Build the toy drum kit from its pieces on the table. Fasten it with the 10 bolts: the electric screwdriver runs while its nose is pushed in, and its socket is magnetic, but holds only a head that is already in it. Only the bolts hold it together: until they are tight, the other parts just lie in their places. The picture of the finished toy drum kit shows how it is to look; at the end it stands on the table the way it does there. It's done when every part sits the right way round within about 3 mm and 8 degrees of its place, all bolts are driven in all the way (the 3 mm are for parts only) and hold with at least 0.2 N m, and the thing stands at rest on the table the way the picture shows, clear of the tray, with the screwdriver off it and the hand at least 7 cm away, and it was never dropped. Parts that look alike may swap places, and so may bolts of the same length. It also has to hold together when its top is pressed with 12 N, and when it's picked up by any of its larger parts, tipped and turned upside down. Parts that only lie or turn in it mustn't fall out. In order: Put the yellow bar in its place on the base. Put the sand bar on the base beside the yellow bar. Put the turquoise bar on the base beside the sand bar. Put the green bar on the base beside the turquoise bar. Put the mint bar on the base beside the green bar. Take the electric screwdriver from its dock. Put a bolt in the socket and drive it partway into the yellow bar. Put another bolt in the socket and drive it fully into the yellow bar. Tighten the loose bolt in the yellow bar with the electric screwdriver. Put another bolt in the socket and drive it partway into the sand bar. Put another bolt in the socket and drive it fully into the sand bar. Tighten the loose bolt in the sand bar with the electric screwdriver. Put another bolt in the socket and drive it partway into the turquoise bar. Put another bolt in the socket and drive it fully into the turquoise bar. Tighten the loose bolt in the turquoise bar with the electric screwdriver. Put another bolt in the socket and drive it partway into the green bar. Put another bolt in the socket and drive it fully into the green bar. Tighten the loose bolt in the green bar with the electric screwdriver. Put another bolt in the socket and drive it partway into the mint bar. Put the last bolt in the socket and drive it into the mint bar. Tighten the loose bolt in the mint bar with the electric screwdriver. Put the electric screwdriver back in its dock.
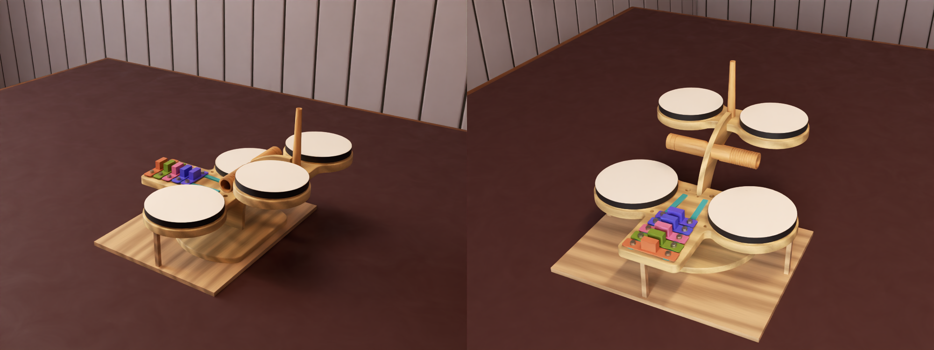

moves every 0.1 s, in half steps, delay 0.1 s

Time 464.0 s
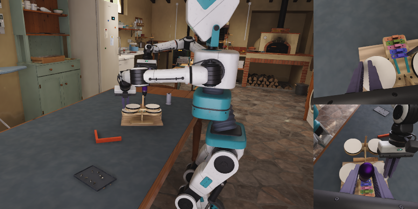C517 R483580610497578438400502507035e557514672 L454617606497587549599497512013e483547504

hold
hold
hold
hold
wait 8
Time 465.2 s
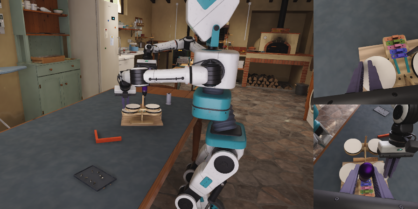C517 R483580610497578438400502507035e557514672 L454617606497587549599497512013e483547504

hold
hold
hold
hold
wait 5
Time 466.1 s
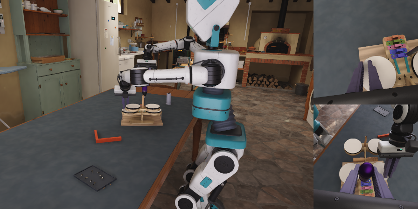C517 R483580610497578438400502507035e557514672 L454617606497587549599497512013e483547504

hold
hold
hold
hold
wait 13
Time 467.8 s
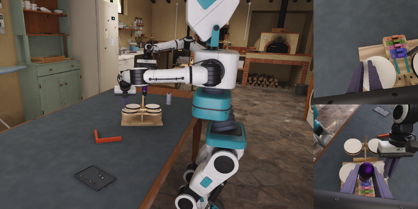C517 R483580610497578438400502507035e557514672 L454617606497587549599497512013e483547504

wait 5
R498502504
R499504506
R501506504
R500506503
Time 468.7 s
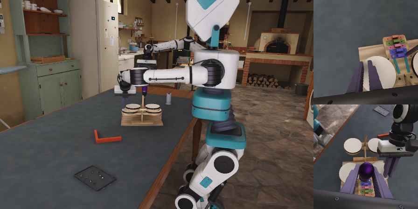C517 R483581611497578438400502507035e557515672 L454617606497587549599497512013e483547504

R498506501
R500506500
R500506500
R500506500
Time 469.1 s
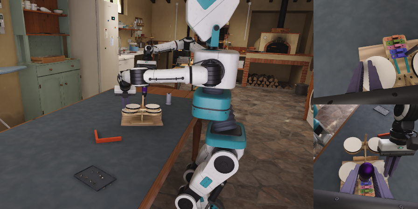C517 R483582611497578438400501507035e557515672 L454617606497587549599497512013e483547504

hold
hold
hold
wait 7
R500500500
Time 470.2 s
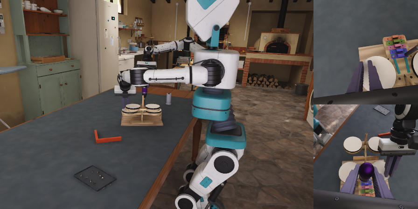C517 R483583611497578438400502507035e557516672 L454617606497587549599497512013e483547504

hold
hold
R500500503
R497500502
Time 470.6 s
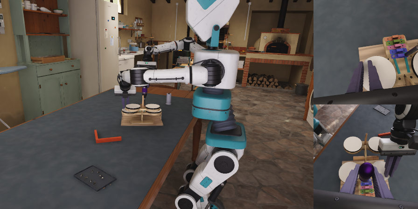C517 R483583611497578438400502507035e557516672 L454617606497587549599497512013e483547504

hold
R499500498
R500500497
R502500499
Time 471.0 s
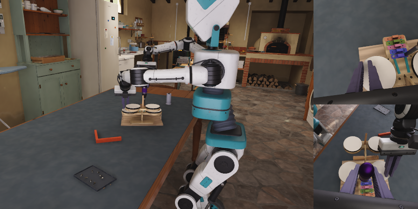C517 R483583611497579439400502507035e557515672 L454617606497587549599497512013e483547504

R503500500
R501500502
R498500501500500500500
R497500500
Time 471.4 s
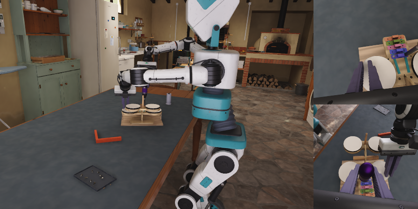C517 R483583611496579438400501507035e557516672 L454617606497587549599497512013e483547504

R497502500
hold
R500502500
hold
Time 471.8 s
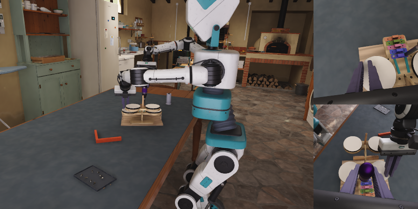C517 R483583611497579439400501507035e557515672 L454617606497587549599497512013e483547504

hold
hold
hold
hold
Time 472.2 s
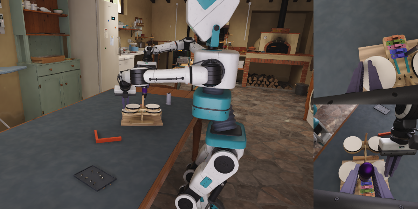C517 R483583611496579439400501507035e557516672 L454617606497587549599497512013e483547504

hold
hold
hold
hold
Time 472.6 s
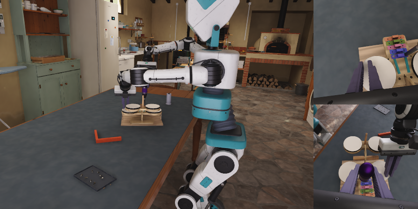C517 R483583611496579439400501507035e557516672 L454617606497587549599497512013e483547504

R498498501
R497496500
R499496498
hold
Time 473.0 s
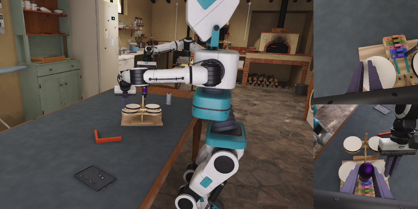C517 R483583611497579439400501507035e557515672 L454617606497587549599497512013e483547504

hold
R498498501
hold
R497500500
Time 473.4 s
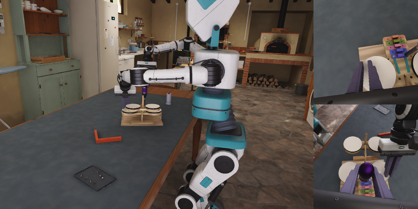C517 R483583611496579439400501507035e557515672 L454617606497587549599497512013e483547504

R499500498
R502500499
R502500503
hold
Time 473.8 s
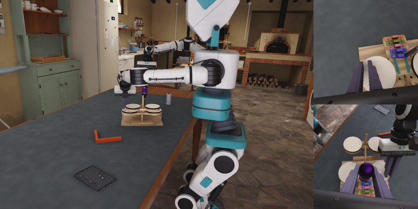C517 R483583611496579439400501507035e557515672 L454617606497587549599497512013e483547504

R497500502
hold
R497502500
R499502498
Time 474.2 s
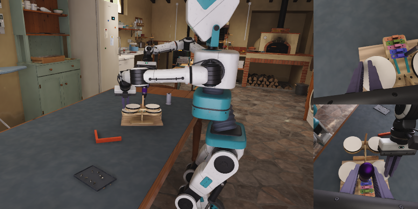C517 R483583611497579439400501507035e557516672 L454617606497587549599497512013e483547504

R502502499
R503502500
R501502502
R498502501
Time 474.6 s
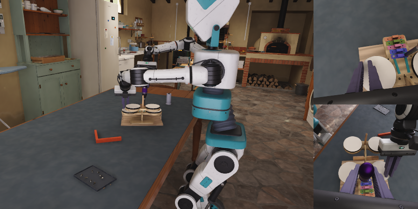C517 R483583611496579438400501507035e557516672 L454617606497587549599497512013e483547504

hold
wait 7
R498500501
R498498501
hold
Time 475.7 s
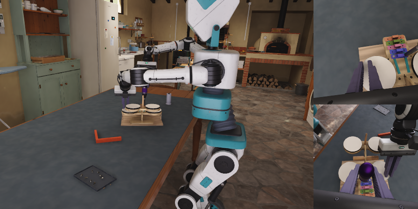C517 R483583611496579438400501507035e557516672 L454617606497587549599497512013e483547504

R500496500
R500498500
hold
hold
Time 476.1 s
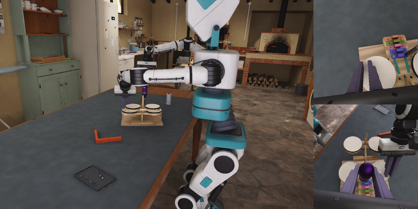C517 R483583611496579439400501507035e557516672 L454617606497587549599497512013e483547504

R501498502
R500500503
hold
hold
R497500500
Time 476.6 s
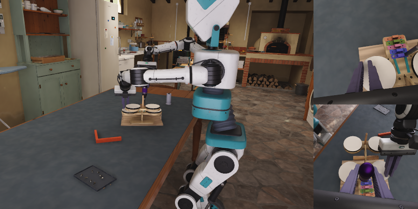C517 R483583611496579438400501507035e557516672 L454617606497587549599497512013e483547504

R499500498
R500500497
R502500499
R501500502
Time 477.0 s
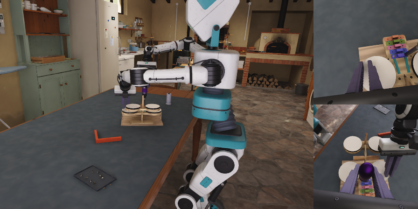C517 R483583611496579439400501507035e557515672 L454617606497587549599497512013e483547504

R498500501
hold
R497502500
hold
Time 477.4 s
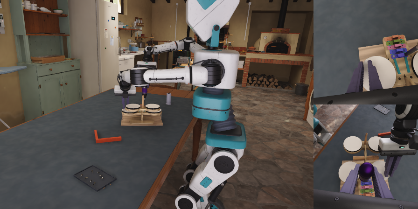C517 R483583611496579439400501507035e557516672 L454617606497587549599497512013e483547504

hold
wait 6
R500500500
R500498500
R500496500
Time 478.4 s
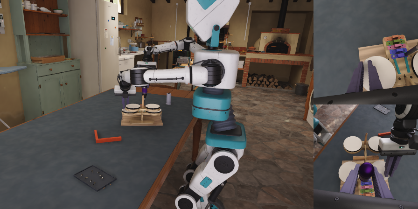C517 R483583611496579439400501507035e557516672 L454617606497587549599497512013e483547504

hold
hold
hold
hold
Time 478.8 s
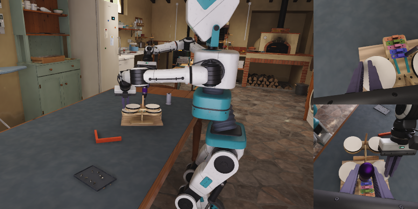C517 R483583611496579439400501507035e557516672 L454617606497587549599497512013e483547504

R498500501
hold
R497500500
R498500497
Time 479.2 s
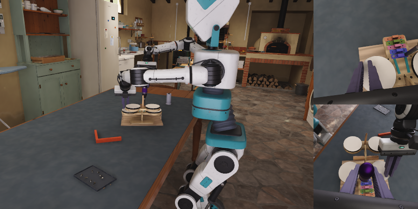C517 R483583611497579439400501507035e557516672 L454617606497587549599497512013e483547504

R500500497
R503500500
R501500502
R500500503
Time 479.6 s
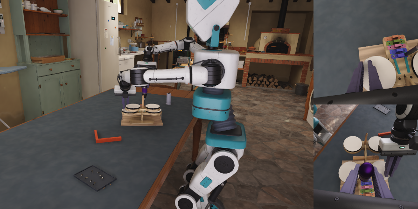C517 R483583611496579439400501507035e557516672 L454617606497587549599497512013e483547504

R498500501
R497500500
hold
hold
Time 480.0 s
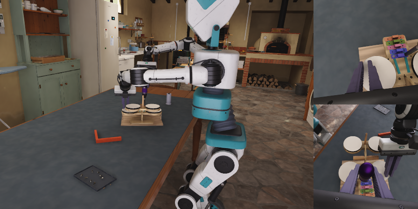C517 R483583611497579439400501507035e557516672 L454617606497587549599497512013e483547504

R500502500
hold
hold
hold
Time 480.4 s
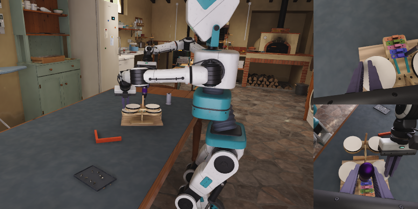C517 R483583611496579439400501507035e557516672 L454617606497587549599497512013e483547504

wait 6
R500506500
R500510500
R499514498
R499514498
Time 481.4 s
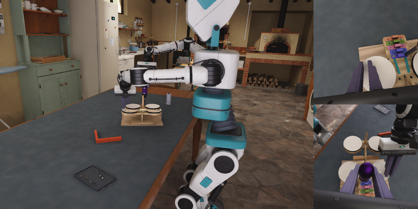C517 R483584611496579439400501507035e557516672 L454617606497587549599497512013e483547504

Re496498498
hold
hold
R500510500
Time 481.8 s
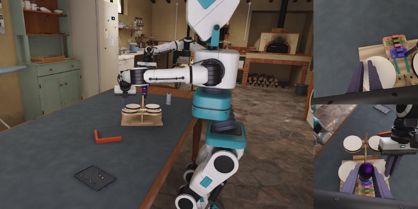C517 R483584611496579439400501507035e557515672 L454617606496587549599497512013e483547504

R500512500
hold
hold
hold
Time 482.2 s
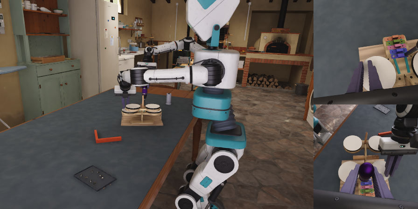C517 R483584611496579439400501507035e557515672 L454617606496587549599497512012e483547504

hold
hold
R499512498
hold
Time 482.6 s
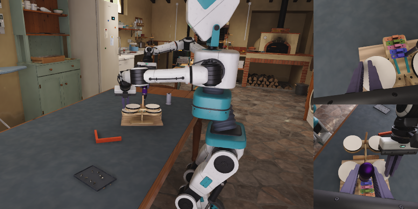C517 R483585611496579439400501507035e557515672 L454617606496587549599497512012e483547504

hold
R500512500
hold
hold
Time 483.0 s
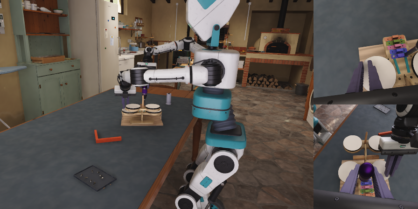C517 R483585611496579439400501507035e557515672 L454617606496587549599497512012e483547504

hold
hold
hold
hold
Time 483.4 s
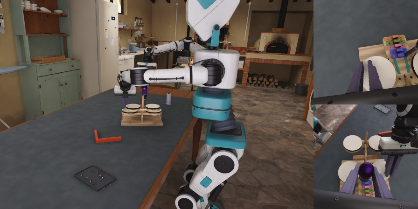C517 R483585611496579439400501507035e557515672 L454617606496587549599497512012e483547504

hold
hold
hold
hold
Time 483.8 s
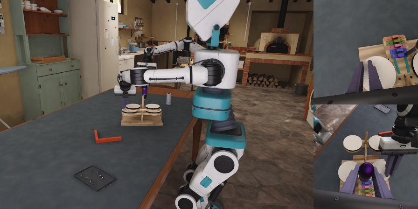C517 R483585611497579439400501506035e556516672 L454617606497587549599497512012e483547504

hold
R500510500
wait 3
R500508500
R500500500
R500492500
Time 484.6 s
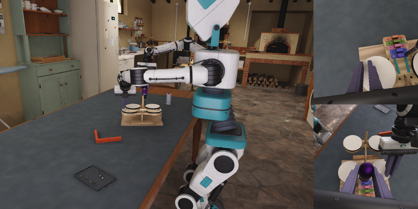C517 R483585611496579439400501507035e557515672 L454617606497587549599497512012e483547504

R499488498
R499480498
R495468496
R485470496
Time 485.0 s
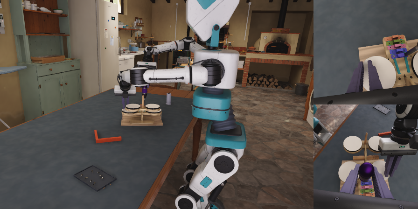C517 R483583611497579439400501507035e557515672 L454617606497587549599497512012e483547504

R469486495
R460498493
R465504493
R478502497
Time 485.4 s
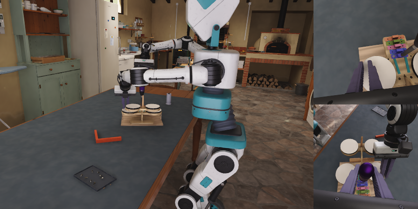C517 R477579609497579438400501507035e551514668 L454617606497587549599497512012e483547504

R489500498
R496498501
hold
hold
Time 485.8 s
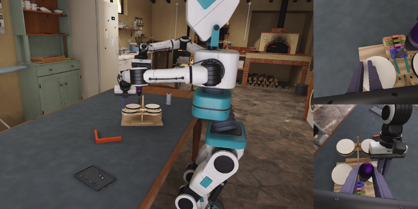C517 R475579609496579439400501507035e550514667 L454617606497587549599497512012e483547504

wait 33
R498500501
R499506506
R500512507
R499512506
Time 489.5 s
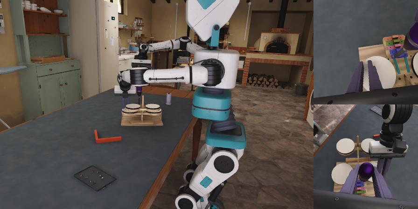C517 R475581610496579438400501507035e550515668 L454617606497587549599497512012e483547504

R500508503
R498506501
R500506500
R498504501
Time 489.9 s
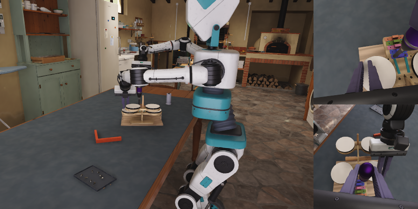C517 R475583610496579438400501507035e550516668 L454617606497587549599497512012e483547504

R500502503
R500500500
hold
R502502499
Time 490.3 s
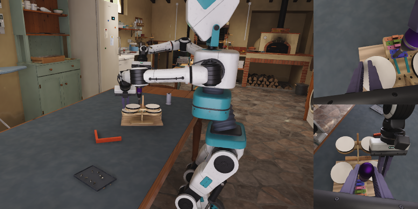C517 R475583610496579439400501507035e550516668 L454617606497587549599497512012e483547504

R502502503
R501502504
R498502504
R496502501
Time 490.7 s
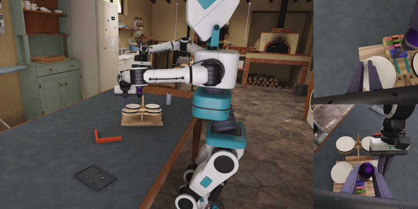C517 R475583610496578438400501507035e550516668 L454617606497587549599497512012e483547504

R496502498
R499502496
R503502498
R503502500
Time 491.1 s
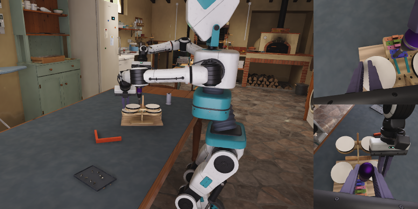C517 R475583610496579439400501507035e550516668 L454617606497587549599497512012e483547504

R500502503
hold
R497502500
hold
